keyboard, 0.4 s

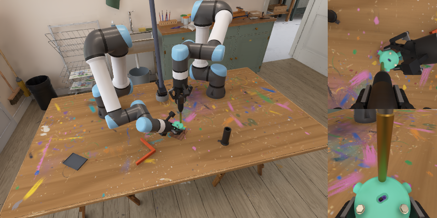R 30 800 801, 61 61 51, 65 0 -76, 70. L 57 605 821, 1 100 2, -96 2 -27, 34. Camera 853, -4 63 78, 100 6 0

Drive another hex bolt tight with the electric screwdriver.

R> x10 L> a4 r20 s12 x33
